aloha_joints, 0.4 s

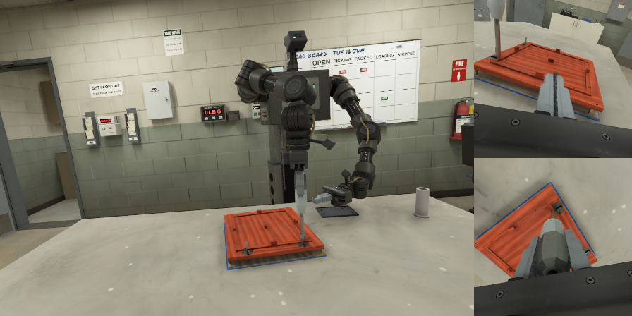R joints 93 18 -124 54 -63 21 68, 659 -288 212, 0 0 -100, 89 -46 0, 34. L joints 48 0 -124 42 42 31 -102, 503 -145 97, 11 -99 -7, -99 -11 0, 2. Torso joints 848. Base. Camera 1255 -586 428, -97 18 -16, 20 98 -9
[0.839, -0.006, -2.169, 0.731, 0.736, 0.535, -1.775, 0.02, 1.628, 0.310, -2.173, 0.947, -1.102, 0.375, 1.186, 0.31, 0.848, 0.000, 0.000, 0.000]

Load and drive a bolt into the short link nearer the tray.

[0.838, -0.007, -2.168, 0.729, 0.736, 0.537, -1.775, 0.03, 1.721, 0.357, -2.114, 1.095, -1.180, 0.343, 1.244, 0.22, 0.849, 0.000, 0.000, 0.000]
